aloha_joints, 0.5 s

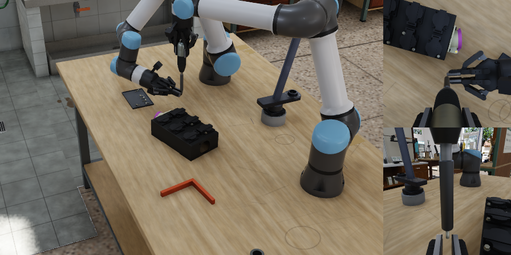R joints -11 22 119 64 52 9, 355 -190 874, -63 75 -19, 77 64 0, 10. L joints 53 21 71 92 91 87, 339 -171 1064, 1 2 -100, 55 -83 -1, 34. Camera 1084 1538 1946, -35 -76 -55, -91 41 2
[0.930, 0.363, 1.247, 1.602, 1.587, 1.518, 0.39, -0.192, 0.375, 2.076, 1.122, 0.909, 0.158, 0.12]

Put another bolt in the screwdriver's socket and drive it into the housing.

[0.818, 0.263, 1.383, 1.643, 1.588, 1.356, 0.28, -0.245, 0.357, 2.028, 1.214, 1.036, 0.079, 0.12]
